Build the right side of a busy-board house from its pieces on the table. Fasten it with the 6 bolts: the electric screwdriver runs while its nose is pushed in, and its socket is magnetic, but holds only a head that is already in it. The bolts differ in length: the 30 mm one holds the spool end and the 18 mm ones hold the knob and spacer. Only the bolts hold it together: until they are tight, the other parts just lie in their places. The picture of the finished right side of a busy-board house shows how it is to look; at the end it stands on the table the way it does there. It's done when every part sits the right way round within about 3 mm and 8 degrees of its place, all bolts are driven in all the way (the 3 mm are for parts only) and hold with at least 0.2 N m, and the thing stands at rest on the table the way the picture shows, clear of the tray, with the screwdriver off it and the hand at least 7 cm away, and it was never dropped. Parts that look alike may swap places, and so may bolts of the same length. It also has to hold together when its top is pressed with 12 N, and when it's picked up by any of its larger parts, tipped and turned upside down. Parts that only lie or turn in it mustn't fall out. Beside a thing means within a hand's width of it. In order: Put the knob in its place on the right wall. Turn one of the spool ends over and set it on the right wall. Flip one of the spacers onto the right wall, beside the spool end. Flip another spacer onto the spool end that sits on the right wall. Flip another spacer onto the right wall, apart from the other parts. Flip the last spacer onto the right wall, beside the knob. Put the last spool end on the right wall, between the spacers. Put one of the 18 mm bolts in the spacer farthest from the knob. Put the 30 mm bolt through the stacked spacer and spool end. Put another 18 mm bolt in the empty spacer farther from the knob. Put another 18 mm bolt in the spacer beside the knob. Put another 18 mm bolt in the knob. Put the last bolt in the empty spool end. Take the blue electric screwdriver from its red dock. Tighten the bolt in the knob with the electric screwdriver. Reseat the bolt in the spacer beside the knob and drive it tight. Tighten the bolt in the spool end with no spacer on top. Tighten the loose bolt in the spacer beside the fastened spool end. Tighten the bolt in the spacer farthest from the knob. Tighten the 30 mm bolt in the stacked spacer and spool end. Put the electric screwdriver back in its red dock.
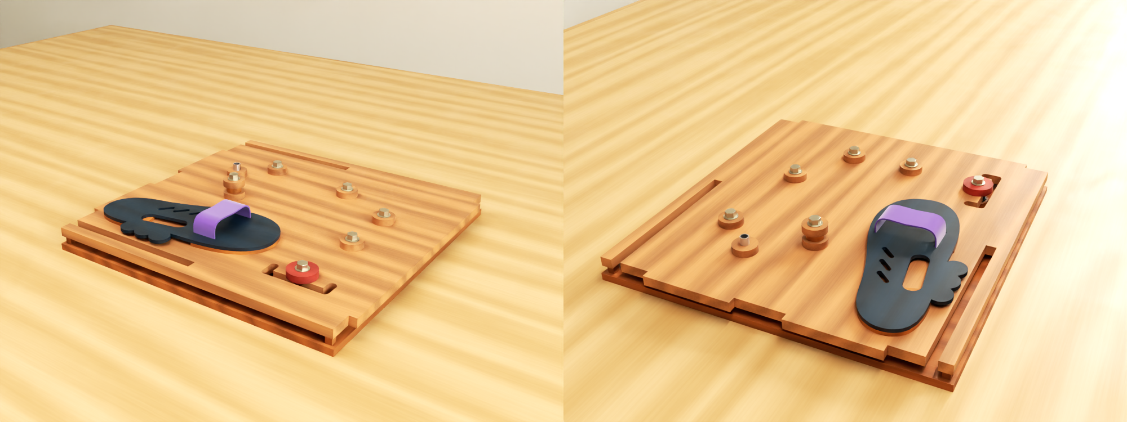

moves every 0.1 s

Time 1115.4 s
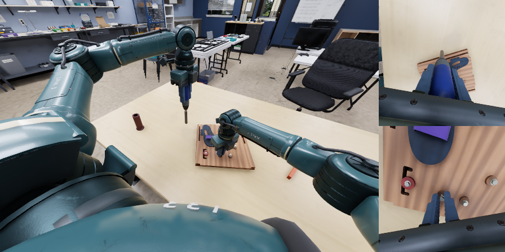C543 R535629338500600500592500540011e568557272 L495572369501600500560499580032e426528341 E535543

hold
hold
hold
hold
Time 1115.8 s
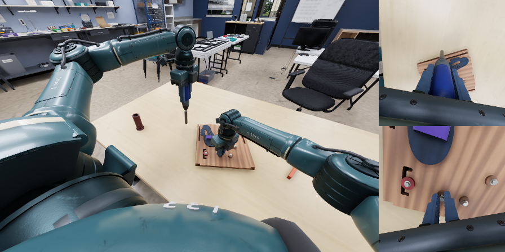C543 R535629338500600500592500540011e568557272 L495572369501600500560499580032e426528341 E535543

hold
hold
hold
hold
hold
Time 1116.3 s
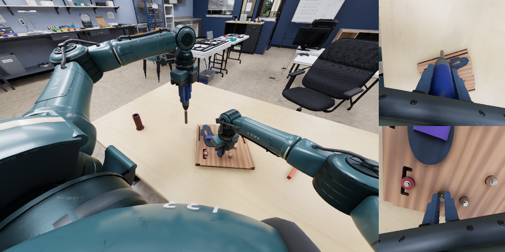C543 R535629338500600500592500540011e568557272 L495572369501600500560499580032e426528341 E535543

hold
hold
hold
hold
